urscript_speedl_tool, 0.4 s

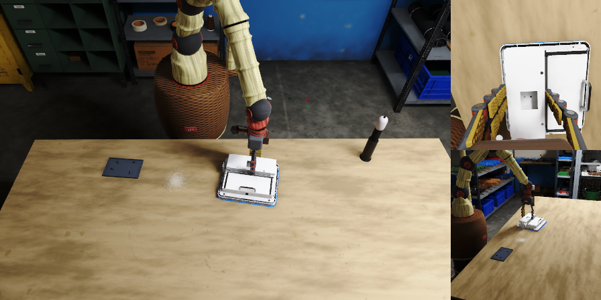R 113 1064 876, 0 100 -1, -17 0 -99, 71. Base. Camera 1893, 0 75 66, 100 0 0

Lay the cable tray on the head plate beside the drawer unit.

speedl(in_tool([-0.001, 0.001, 0.008, 0.01, 0.00, 0.00]), a=5)
rq_move(135)
set_base([0.000, 0.000, 0.000])
